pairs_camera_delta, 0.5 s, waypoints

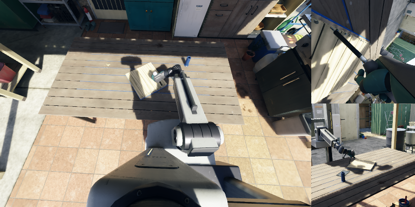R -30 -245 903, -69 -48 54, -53 84 8, 0, tips 35 65 102, 18 32 74, 5 29 74, -8 26 68, -20 28 68. Base. Camera 884, 0 -36 -93

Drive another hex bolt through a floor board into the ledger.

position x=-1 y=+1 z=+0 rotation rx=-0.1 ry=-0.5 rz=+0.2 thumb thumb_x=-1 thumb_y=+2 thumb_z=-1 index index_x=+1 index_y=+0 index_z=+0 middle middle_x=+0 middle_y=+0 middle_z=+0 ring ring_x=+0 ring_y=+2 ring_z=-13 little little_x=+2 little_y=+1 little_z=-18 | base forward=+0 left=+0 turn_left=+0.0
